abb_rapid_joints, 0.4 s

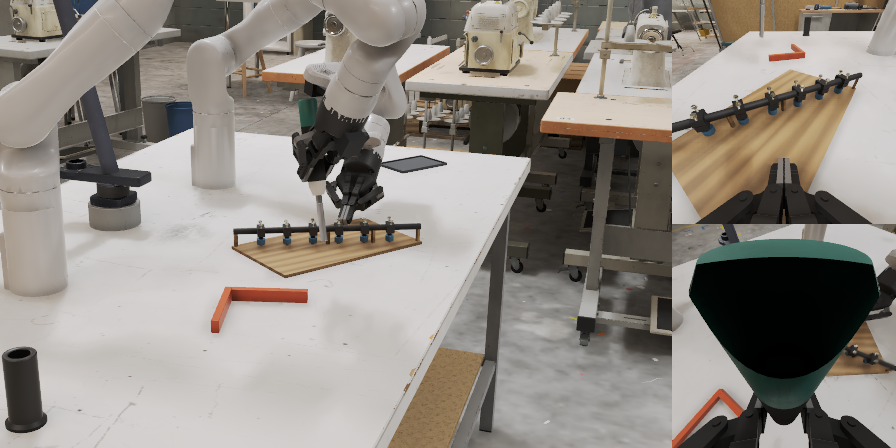R joints 30 49 47 76 -47 105 -19, 477 -158 960, -46 35 -81, 61 79 -1, 30. L joints 1 57 14 119 97 -67 -3, 435 138 789, 1 -82 -58, -100 -1 0, 0. Camera 946 -1486 1326, -30 90 -31, 95 32 1
T_ROB_R: MoveAbsJ [30.3,48.8,47.4,75.9,-46.8,104.6,-18.6], vmax, fine, tool0;
T_ROB_R: g_MoveTo 30.4;
T_ROB_L: MoveAbsJ [1.0,56.8,14.3,119.3,97.3,-67.4,-3.4], vmax, fine, tool0;
T_ROB_L: g_MoveTo 0.0;

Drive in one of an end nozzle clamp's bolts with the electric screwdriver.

T_ROB_R: MoveAbsJ [30.2,51.0,42.5,72.7,-59.4,102.6,-36.6], vmax, fine, tool0;
T_ROB_R: g_MoveTo 0.3;
T_ROB_L: MoveAbsJ [1.5,57.8,14.3,119.3,96.4,-66.3,-2.9], vmax, fine, tool0;
